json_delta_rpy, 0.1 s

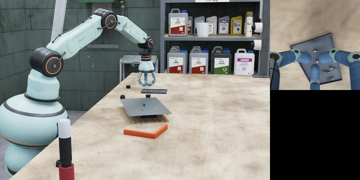R 347 522 795, 1 0 -100, 72 69 1, 16, tips 0 -16 133, 14 8 132, -14 8 133. Base. Camera 687 -1643 1244, -18 96 -21, 98 18 -1

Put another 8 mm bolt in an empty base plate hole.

{"arm": {"position": {"x": -0.5, "y": 0.0, "z": -4.2}, "rotation": {"roll": 0.0, "pitch": 0.0, "yaw": 1.2}}}
